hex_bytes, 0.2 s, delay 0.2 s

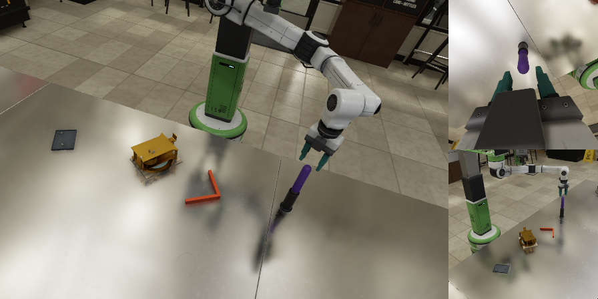R 388 590 629, 0 100 -1, -76 0 66, 51. Base. Camera 846, 12 68 73, 99 -17 0

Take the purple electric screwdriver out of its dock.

80E80086B8047E37E473E800800800
